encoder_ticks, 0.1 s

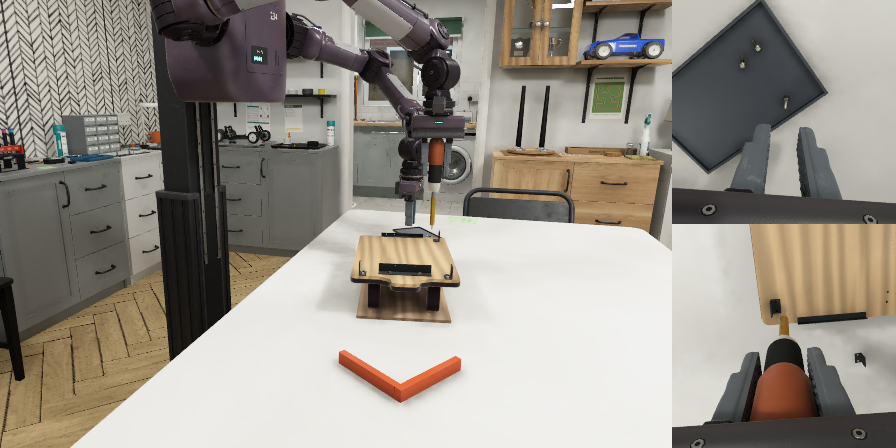R joints 105 -7 -126 64 -61 28 56, 551 30 245, 0 -1 -100, -96 -30 0, 34. L joints 71 54 -109 91 -56 -12 -53, 430 298 57, 0 0 -100, 3 -100 0, 20. Torso joints 830. Base. Camera 778 -1045 395, -39 89 -25, 92 40 1
3237,1974,613,2780,1352,2371,2688,34,2854,2664,813,3086,1415,1911,1447,20,830,0,0,2048

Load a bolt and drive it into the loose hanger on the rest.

3222,1963,600,2747,1358,2378,2673,0,2854,2664,813,3087,1414,1911,1447,20,830,0,0,2048
